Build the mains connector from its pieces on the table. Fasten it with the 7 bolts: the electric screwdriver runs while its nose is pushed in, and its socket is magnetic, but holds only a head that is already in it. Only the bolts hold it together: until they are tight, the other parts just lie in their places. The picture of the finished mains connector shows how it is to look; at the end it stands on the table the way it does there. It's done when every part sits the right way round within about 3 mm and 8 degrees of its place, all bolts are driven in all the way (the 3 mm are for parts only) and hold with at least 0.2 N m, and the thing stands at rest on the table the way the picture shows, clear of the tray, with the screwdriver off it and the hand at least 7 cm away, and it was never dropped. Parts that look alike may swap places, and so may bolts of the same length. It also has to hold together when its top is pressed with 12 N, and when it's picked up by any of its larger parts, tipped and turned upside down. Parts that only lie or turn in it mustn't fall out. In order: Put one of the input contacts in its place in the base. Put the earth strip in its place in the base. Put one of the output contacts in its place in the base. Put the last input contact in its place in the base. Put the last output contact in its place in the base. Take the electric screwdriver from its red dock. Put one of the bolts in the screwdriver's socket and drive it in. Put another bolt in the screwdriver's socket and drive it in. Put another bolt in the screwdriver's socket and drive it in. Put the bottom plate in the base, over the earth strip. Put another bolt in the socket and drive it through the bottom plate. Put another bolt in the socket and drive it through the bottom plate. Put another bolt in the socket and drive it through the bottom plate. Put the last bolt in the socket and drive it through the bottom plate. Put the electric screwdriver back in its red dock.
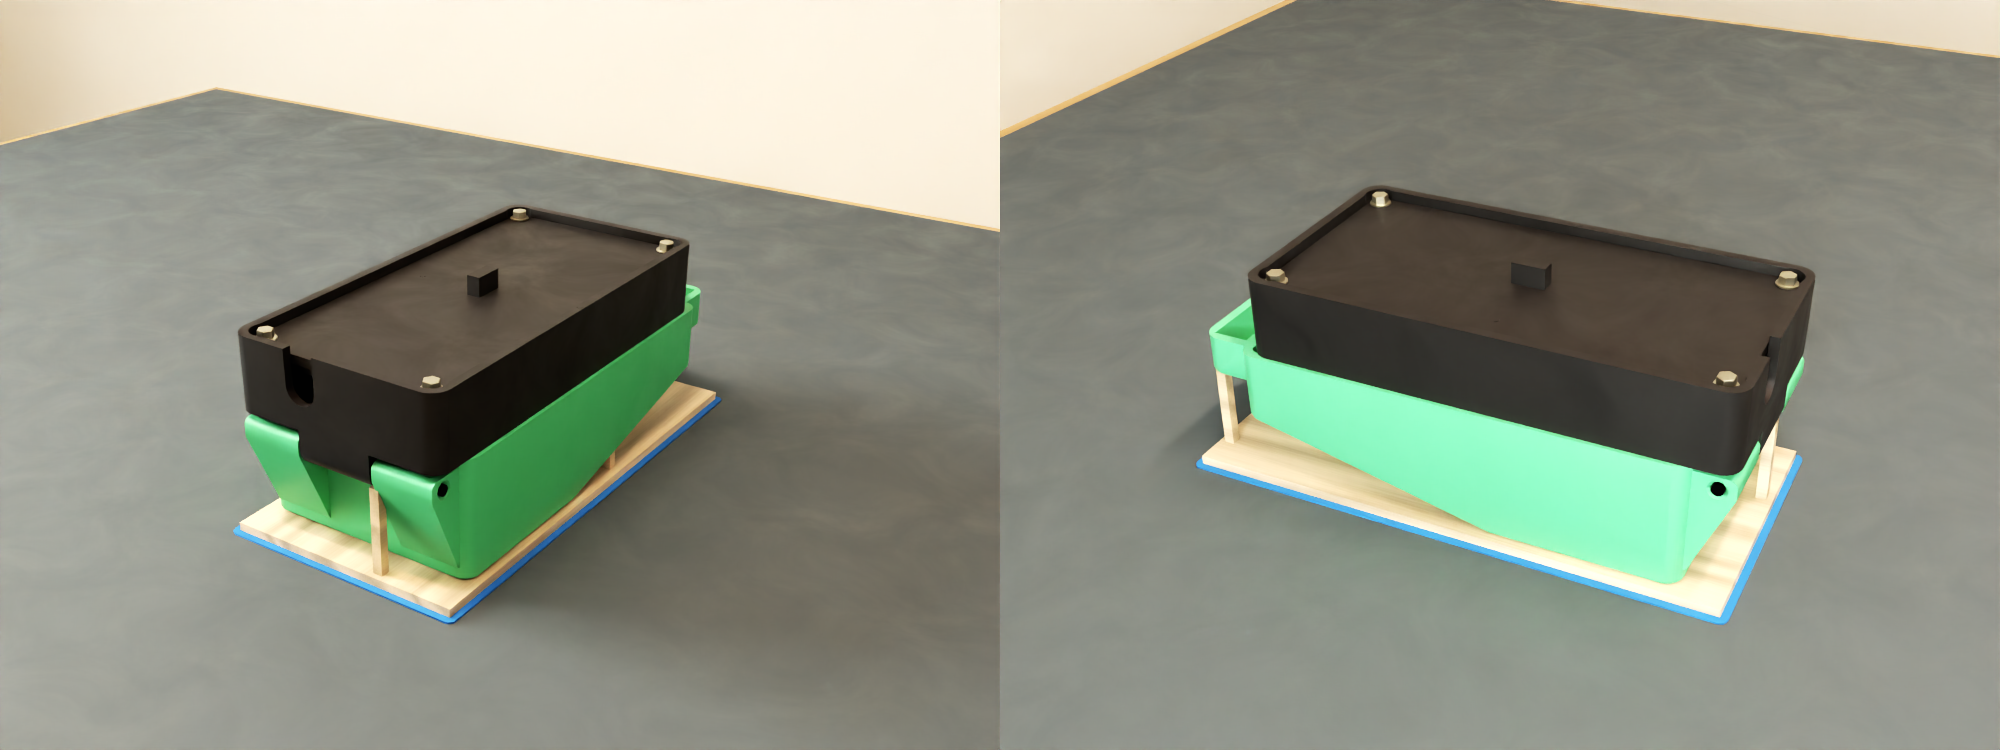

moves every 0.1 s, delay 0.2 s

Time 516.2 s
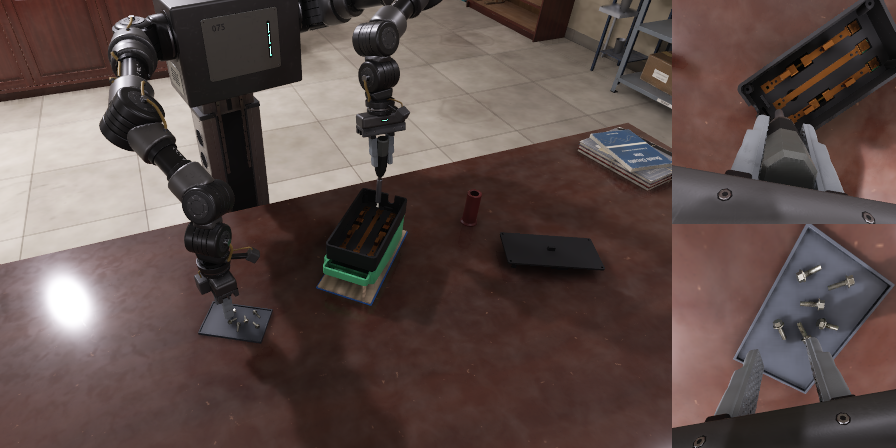C540 R438724439501600500556500417042e400623478 L531675514507597477406499466029e556586579

hold
hold
hold
hold
hold
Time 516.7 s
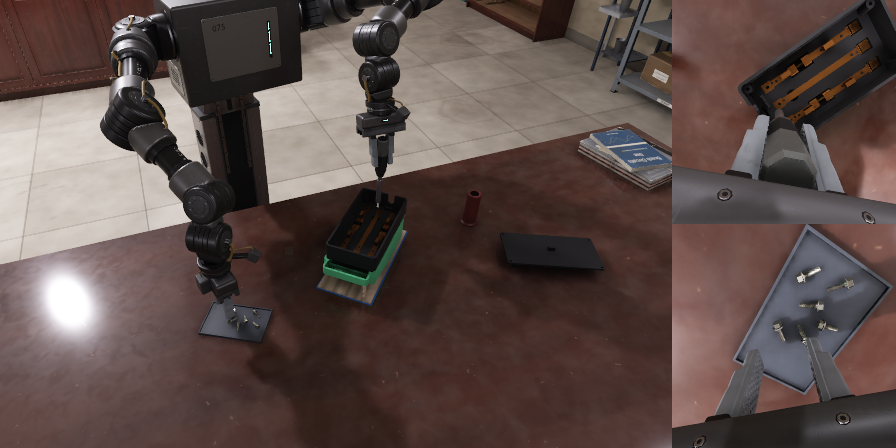C540 R439724439501600500556500417042e400623478 L531675514507597478406499466029e556586579

hold
hold
hold
hold
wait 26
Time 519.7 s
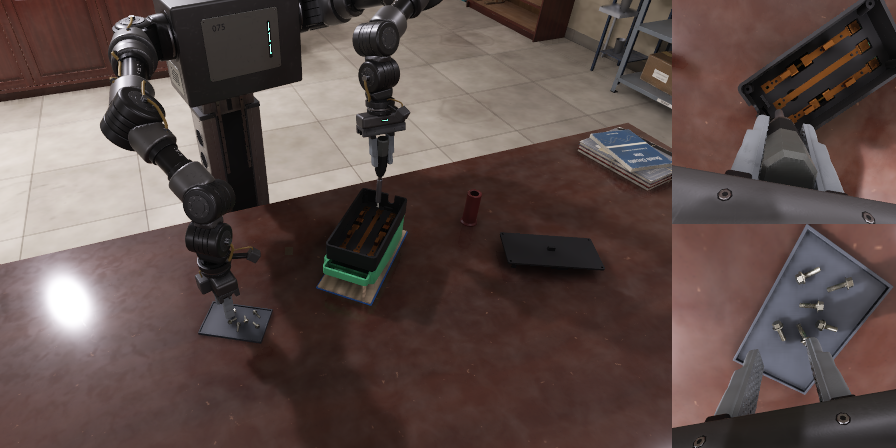C540 R439724439501600500556500417042e400623478 L531675514507597478406499466029e556586579

hold
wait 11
L500499499
L501499497
L502500496
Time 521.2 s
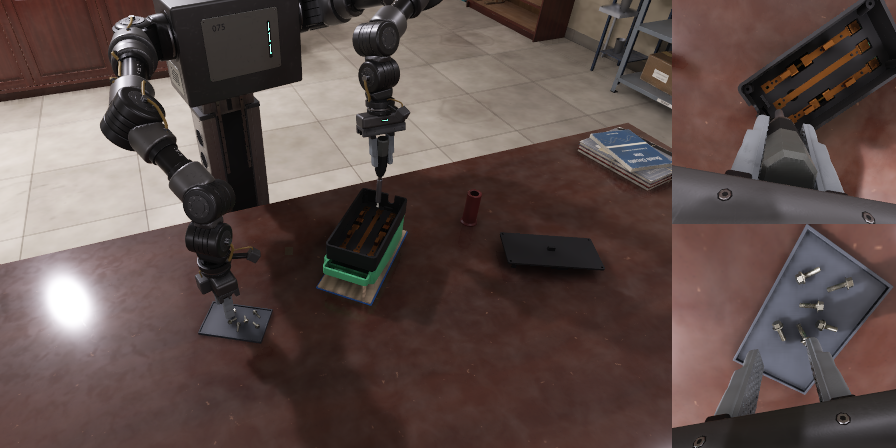C540 R439724439501600500556500417042e400623478 L531675514507597477406499466029e556586579

L502500495
L502500495
L501501496
L500502499
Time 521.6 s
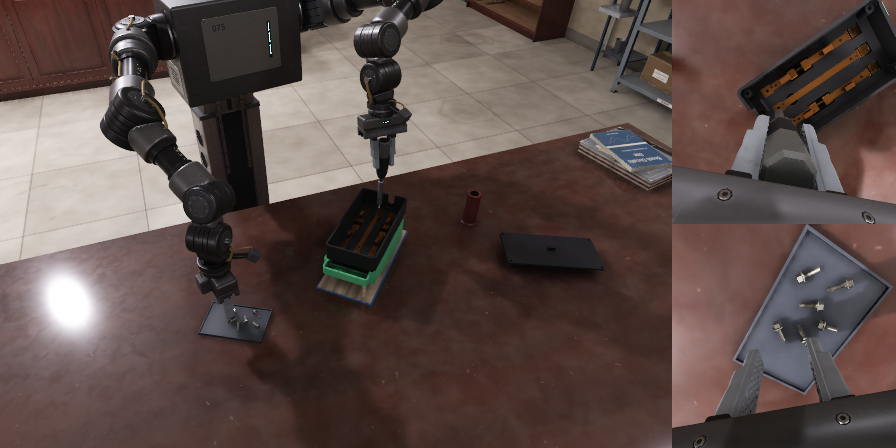C540 R439724439501600500556500417042e400623478 L532675512507597478406499466029e555586578

L500502500
L500501501500499500500
L500501501
L499501501
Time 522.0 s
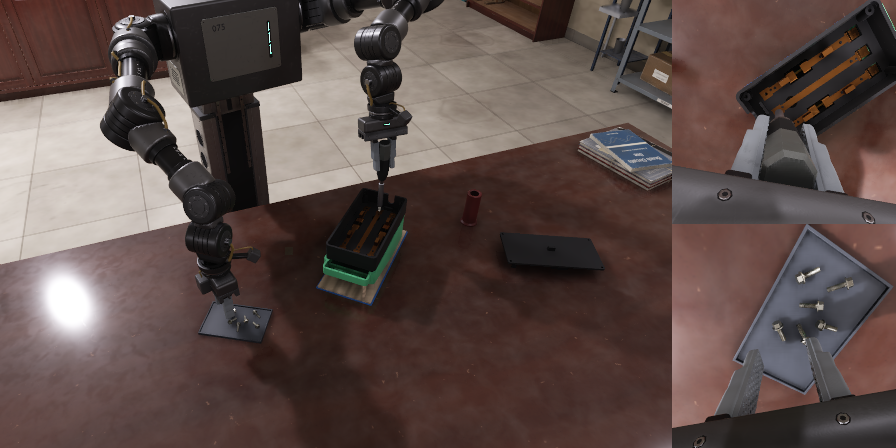C540 R439724439501600500556500417042e400623478 L532676512507597478406499466029e555587577

L499502500
L500502500
L500499500
hold
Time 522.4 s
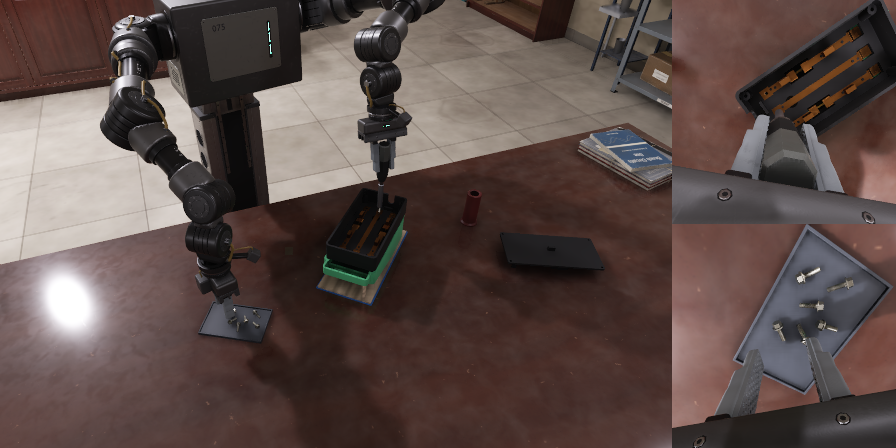C540 R439724439501600500556500417042e400623478 L532677512508597478406499466029e555588577

hold
hold
hold
hold
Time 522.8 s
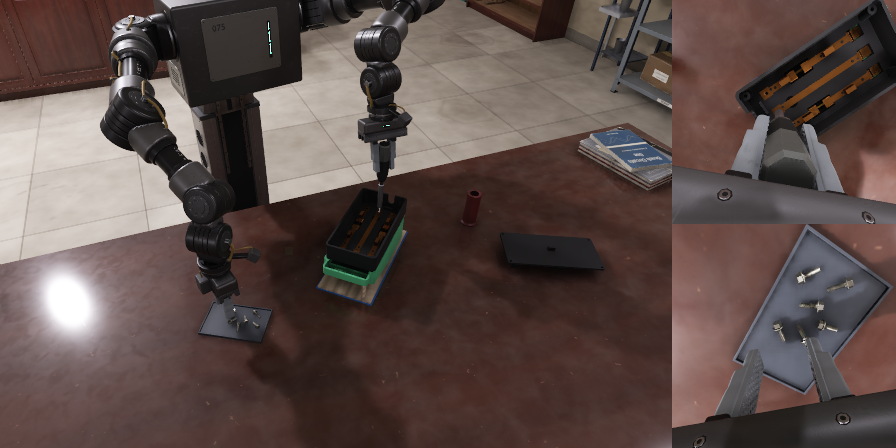C540 R439724439501600500556500417042e400623478 L532677512507597478406499466029e555588577

hold
hold
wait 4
L501500500
hold
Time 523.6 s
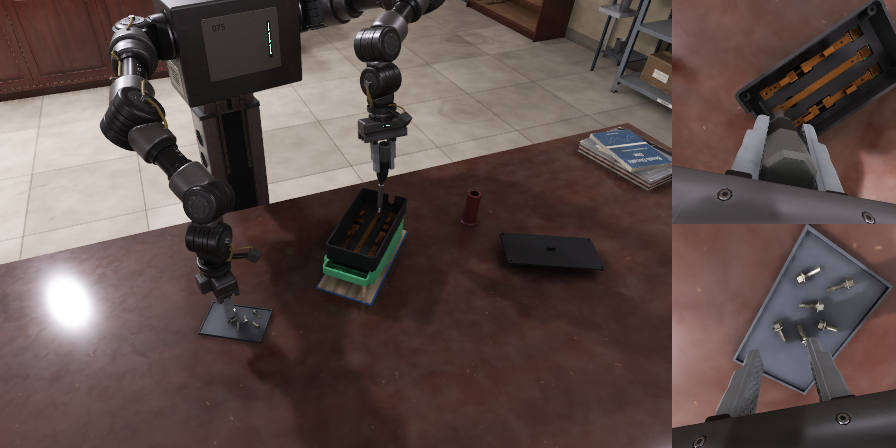C540 R439724439501600500556500417042e400623478 L532677512507597478406499466029e555588577

L500501500
L500501501
hold
L502501501
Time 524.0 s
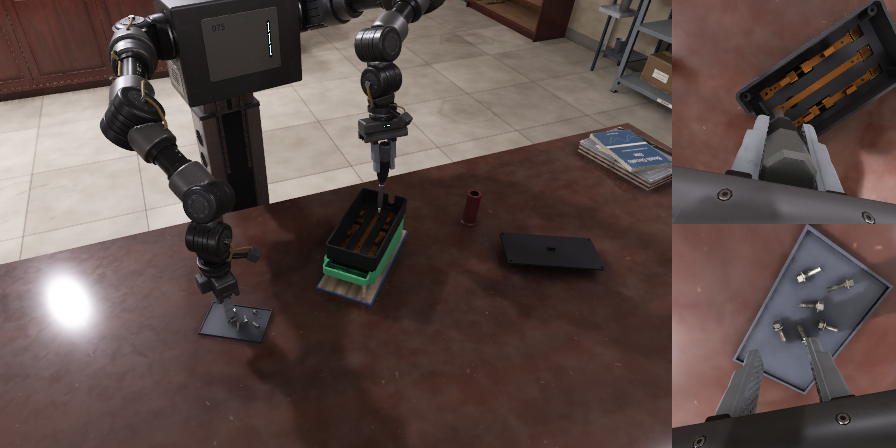C540 R439724439501600500556500417042e400623478 L532677511507597478406499466029e555588577

hold
L503502501
hold
L501499501
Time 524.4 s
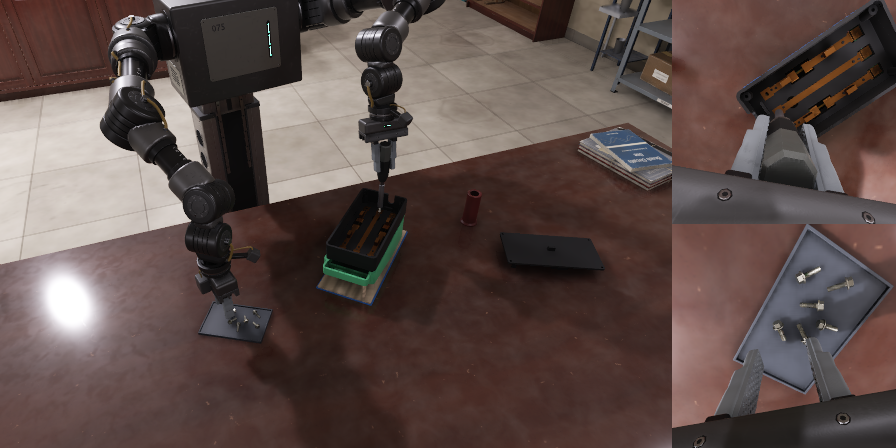C540 R439725439501600500556500417042e400624478 L533678512507597478406499466029e555588578

hold
hold
L499499500
L498499499
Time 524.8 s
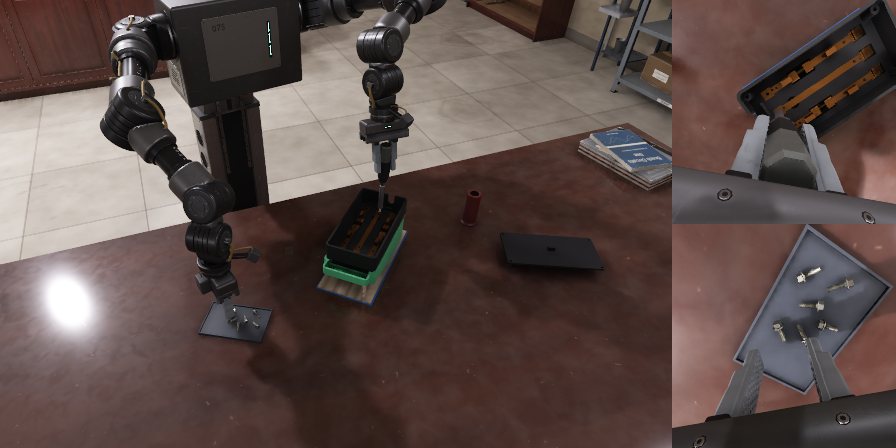C540 R439724439501600500556500417042e400623478 L533678512507597477406498466029e556588578

hold
L499499500
hold
hold
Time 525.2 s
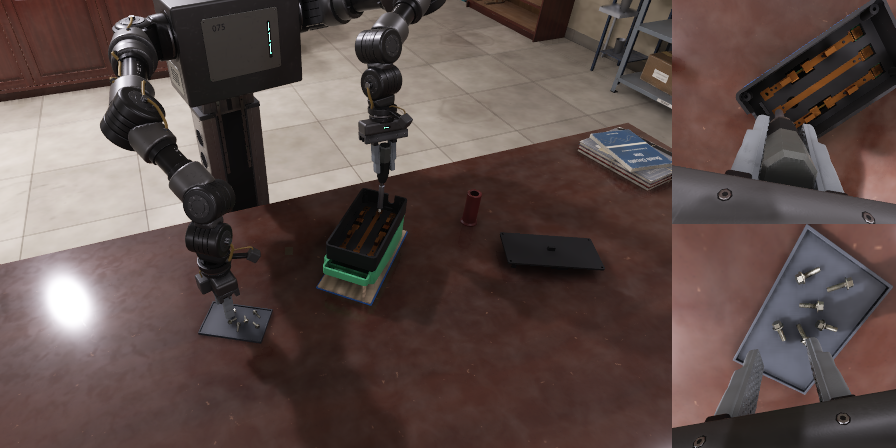C540 R439724439501600500556500417042e400623478 L533678512507597478406499466029e555588577

hold
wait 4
L499500500
L499501500
L499502500
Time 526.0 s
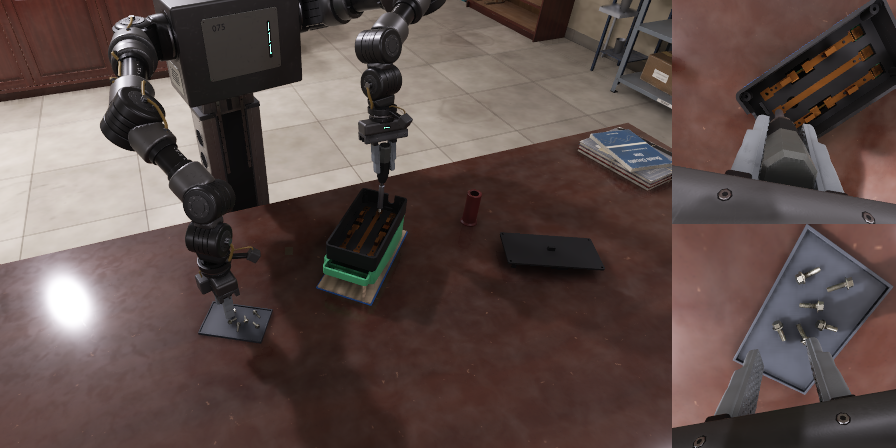C540 R439724439501600500556500417042e400623478 L533678512507597478406499466029e555588577

L499502501
L499503501
L500503500
L500502500
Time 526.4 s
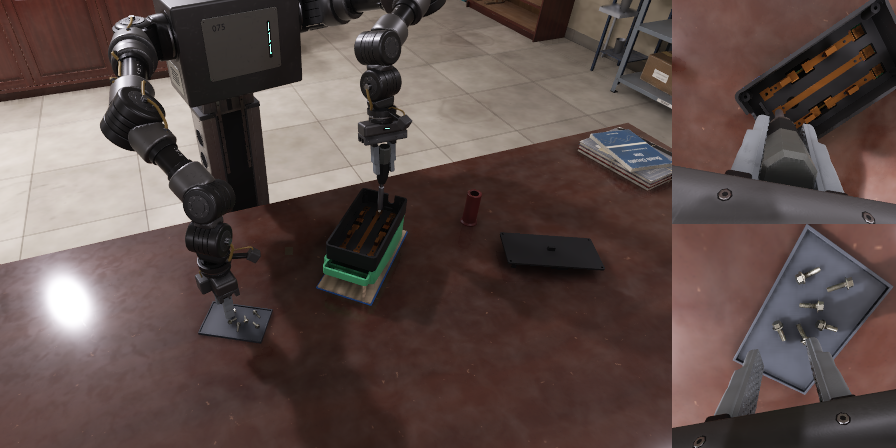C540 R439724439501600500556500417042e400623478 L532679512508597478406499466029e555589577

L500499500
hold
L500499501
hold
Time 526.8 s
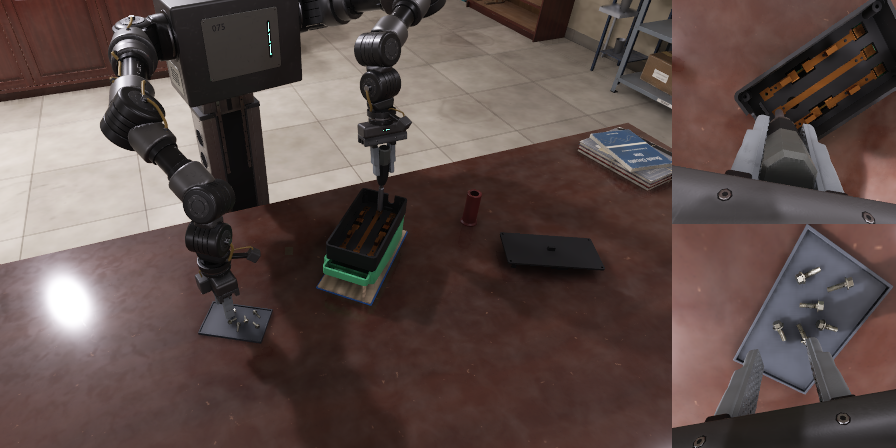C540 R439724439501600500556500417042e400623478 L533680512508597478406499466029e555589577

hold
hold
hold
hold
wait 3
